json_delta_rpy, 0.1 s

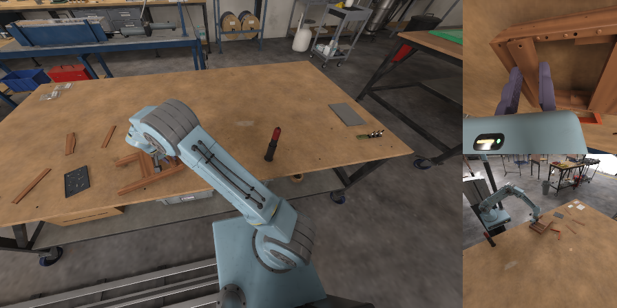R 490 384 65, 6 -21 -98, -28 94 -22, 25. Base. Camera 13 170 675, 60 -12 -79, -20 -98 0

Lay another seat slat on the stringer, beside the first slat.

{"arm": {"position": {"x": 0.1, "y": -0.2, "z": -0.7}, "grip": 0.22}}
